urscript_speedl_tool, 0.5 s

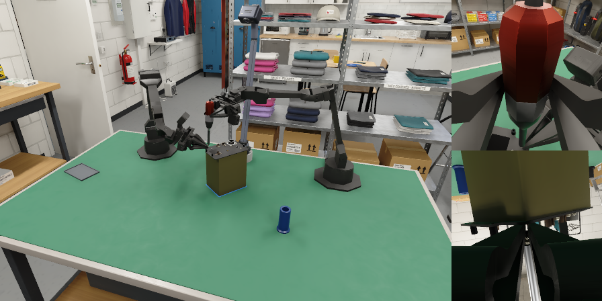R -83 551 1125, 94 28 -18, 21 -6 98, 2. L -64 410 1123, -72 25 -65, -68 -3 73, 33. Camera 1507, 0 45 89, 100 0 0

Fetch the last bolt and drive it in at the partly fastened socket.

speedl(in_tool([0.000, 0.000, 0.000, 0.00, 0.00, 0.00]), a=5) # right
rq_move(255) # right
speedl(in_tool([-0.007, -0.001, -0.002, 0.00, 0.03, -0.01]), a=5) # left
rq_move(168) # left
